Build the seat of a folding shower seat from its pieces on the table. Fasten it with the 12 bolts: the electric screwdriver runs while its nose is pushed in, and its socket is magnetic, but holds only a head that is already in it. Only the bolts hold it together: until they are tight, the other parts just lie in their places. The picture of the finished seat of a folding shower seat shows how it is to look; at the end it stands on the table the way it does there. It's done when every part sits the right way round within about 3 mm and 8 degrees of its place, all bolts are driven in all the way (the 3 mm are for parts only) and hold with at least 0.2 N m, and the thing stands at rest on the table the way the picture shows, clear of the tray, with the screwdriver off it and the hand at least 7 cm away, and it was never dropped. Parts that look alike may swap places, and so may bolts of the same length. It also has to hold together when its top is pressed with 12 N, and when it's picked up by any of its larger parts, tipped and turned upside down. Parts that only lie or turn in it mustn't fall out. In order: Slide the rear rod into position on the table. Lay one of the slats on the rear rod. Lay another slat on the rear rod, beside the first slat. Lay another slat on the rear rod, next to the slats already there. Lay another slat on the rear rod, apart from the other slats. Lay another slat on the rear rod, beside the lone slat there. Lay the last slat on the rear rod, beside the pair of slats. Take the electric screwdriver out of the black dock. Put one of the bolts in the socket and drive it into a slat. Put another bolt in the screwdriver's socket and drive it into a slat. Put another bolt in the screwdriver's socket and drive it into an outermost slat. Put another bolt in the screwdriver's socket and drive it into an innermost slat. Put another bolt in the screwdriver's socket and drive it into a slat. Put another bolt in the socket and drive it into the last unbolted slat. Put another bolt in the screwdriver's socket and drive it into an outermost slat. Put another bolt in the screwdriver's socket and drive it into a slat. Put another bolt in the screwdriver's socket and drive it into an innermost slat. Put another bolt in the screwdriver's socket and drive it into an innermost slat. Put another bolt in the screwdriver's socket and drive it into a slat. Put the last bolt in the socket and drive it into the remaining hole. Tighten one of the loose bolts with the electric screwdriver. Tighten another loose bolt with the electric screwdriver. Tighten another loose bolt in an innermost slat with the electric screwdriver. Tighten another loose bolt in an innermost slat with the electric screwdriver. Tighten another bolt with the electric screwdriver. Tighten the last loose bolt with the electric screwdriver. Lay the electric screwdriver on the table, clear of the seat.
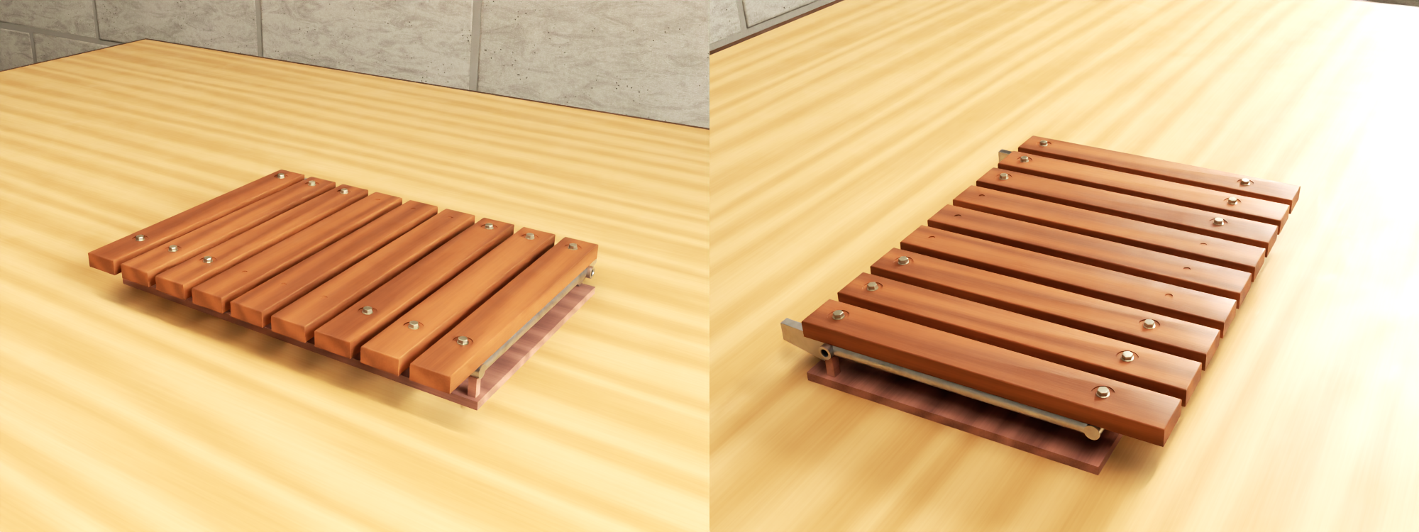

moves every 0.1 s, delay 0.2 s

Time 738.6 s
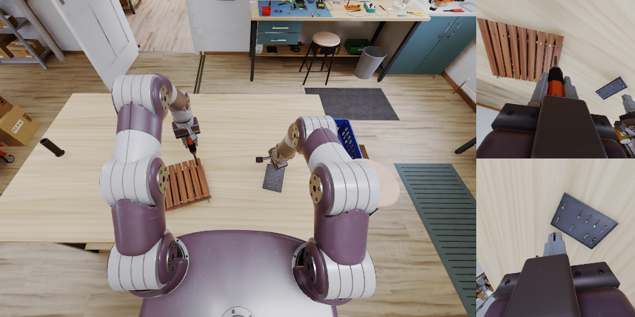C556 R541710382498591542541539417002e543596327 L453672380499600499595501531031e453567328

R479501493521477489500 L540480481
R477501490521477489500 L541481480
R475498489522477488500 L539482482499503500500
R473496488522478487500 L536485484499507500500
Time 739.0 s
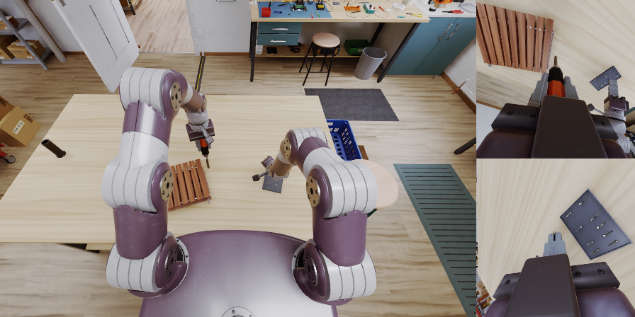C556 R533713380493576564571549449002e538603323 L469666373499600499595501531031e463559322

R471494485522479487500e487524486 L531488486500514499500
R470492482523479487500 L525491488500521499500e512494493
R468490478524480487500 L521492490500527500500
R465489474524481487500 L518494492500531500500
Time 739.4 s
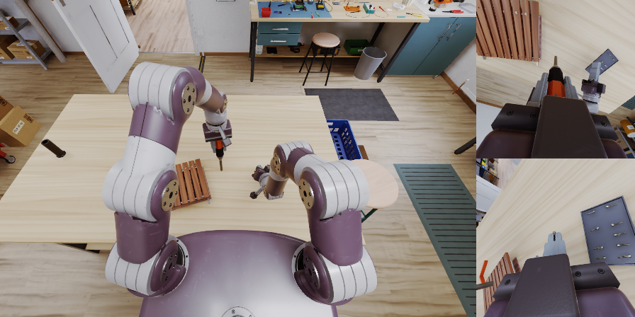C556 R523711375484557580589544487002e534609319 L482660367499600499598501520031e468556317

R464489470524481488500 L514496493500530500500
R464489469524482489500 L511495493500526499500
R466491473521484492500 L509496494500520500500
R470493481516487494500 L506497496500513500500
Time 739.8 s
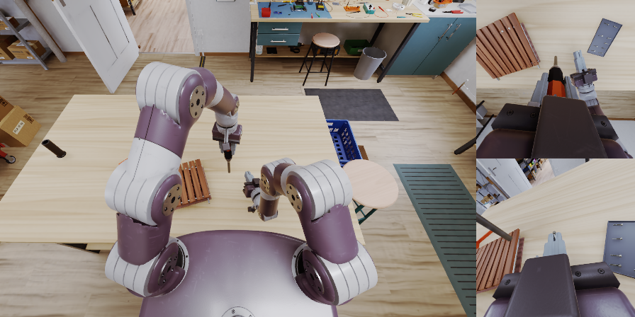C556 R508707365468531589594521526002e526620313 L490659364499600499597501476031e473555315

R476497491511491496500 L503497498500507500500
R482499500507495498500
R489500505503497499500
R494500505
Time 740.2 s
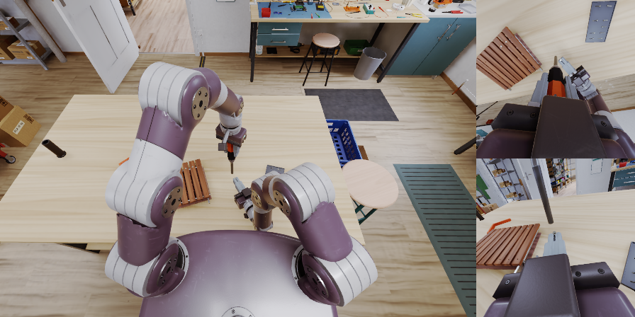C556 R494704357453512587588501548002e520629307 L493659362499600499589500454031e474554314

R497500503
hold
hold
hold
